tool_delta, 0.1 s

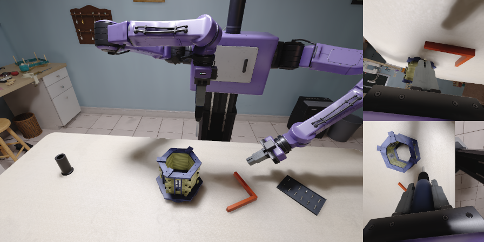R 68 274 549, -1 100 0, 7 0 100, 35. L 291 533 501, -77 64 -5, 15 11 -98, 2. Base. Camera 620, 1 56 83, 100 -1 0

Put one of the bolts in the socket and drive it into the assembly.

R483507501500499500490 L479488514503488458501 B500500500
